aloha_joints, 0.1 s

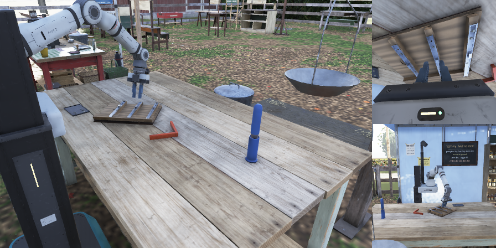R joints 71 66 67 -5 66 -16, 235 -578 92, -19 28 -94, -80 -60 -2, 25. Torso joints 585. Base. Camera -1024 8 578, 73 -53 -44, -59 -81 0
[1.245, 1.145, 1.175, -0.092, 1.155, -0.271, 0.22, 0.585, 0.000, 0.000, 0.000]

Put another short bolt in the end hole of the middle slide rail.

[1.187, 1.140, 1.210, -0.055, 1.272, -0.147, 0.22, 0.585, 0.000, 0.000, 0.000]
